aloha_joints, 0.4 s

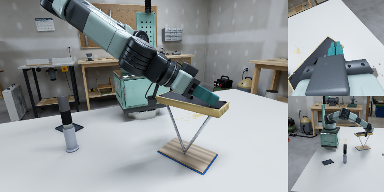R joints 59 67 63 112 8 27 -101, 487 39 228, 23 82 -52, 96 -27 0, 6. Camera 816 -258 370, -91 30 -30, 33 94 -4
[1.031, 1.161, 1.096, 1.949, 0.148, 0.463, -1.758, 0.06]

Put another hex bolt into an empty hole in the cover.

[1.048, 1.208, 1.107, 1.943, 0.146, 0.469, -1.783, 0.00]
